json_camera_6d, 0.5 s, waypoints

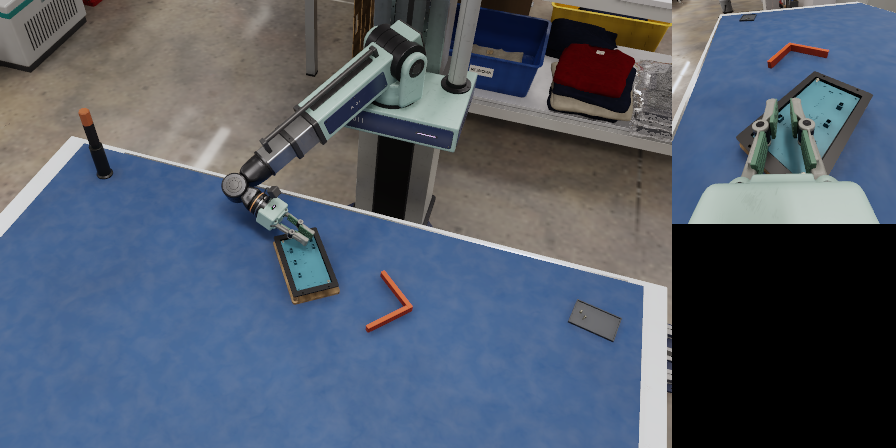R -80 32 1738, 82 56 -12, -52 63 -58, 16. Base. Camera 1390, 1 -66 -75
{"arm": {"position": [-0.080, 0.032, 1.738], "rotation": [0.249, -0.537, -0.806, -0.516, 0.630, -0.580], "gripper": 0.016}, "base": [0.000, 0.000, 0.000]}

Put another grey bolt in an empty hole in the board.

{"arm": {"position": [0.118, 0.078, 1.708], "rotation": [0.584, -0.477, -0.656, -0.149, 0.732, -0.665], "gripper": 0.028}, "base": [0.000, 0.000, 0.000]}
